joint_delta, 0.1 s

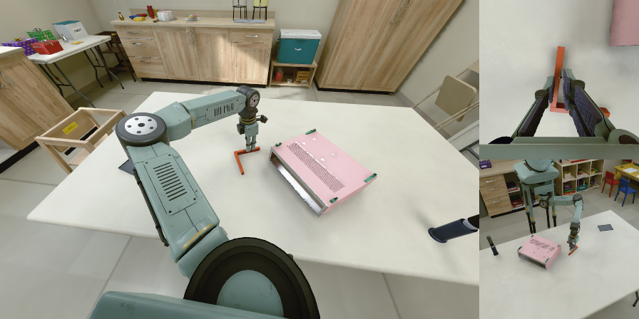R joints -52 101 97 92 77 78 20, 782 38 46, 4 -8 -100, -85 -52 1, 14. Torso joints 606. Base. Camera 233 10 573, 65 9 -75, 13 -99 0

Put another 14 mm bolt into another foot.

R420444456540488426572500
